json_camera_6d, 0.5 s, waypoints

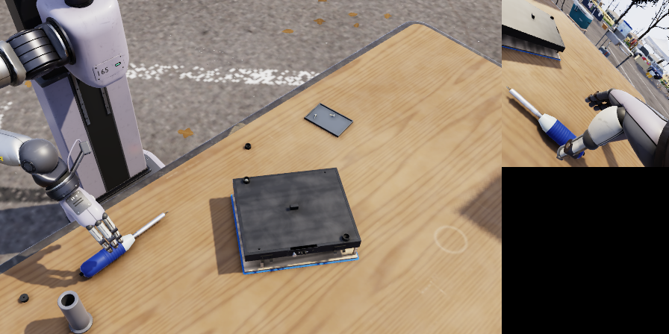R -305 124 1081, 10 55 83, 70 55 -45, 81, tips 13 -10 103, 17 88 104, 3 89 105, -11 90 102. Base. Camera 1788, 1 -64 -77
{"arm": {"position": [-0.305, 0.124, 1.081], "rotation": [0.709, -0.621, 0.334, 0.699, 0.554, -0.453], "gripper": 0.081, "thumb": [0.013, -0.010, 0.103], "index": [0.017, 0.088, 0.104], "middle": [0.003, 0.089, 0.105], "ring": [-0.011, 0.090, 0.102]}, "base": [0.000, 0.000, 0.000]}

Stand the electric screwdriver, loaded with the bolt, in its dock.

{"arm": {"position": [-0.304, 0.159, 1.122], "rotation": [0.707, -0.624, 0.334, 0.701, 0.553, -0.450], "gripper": 0.055, "thumb": [0.013, 0.006, 0.104], "index": [0.017, 0.073, 0.105], "middle": [0.003, 0.075, 0.105], "ring": [-0.010, 0.074, 0.102]}, "base": [0.000, 0.000, 0.000]}
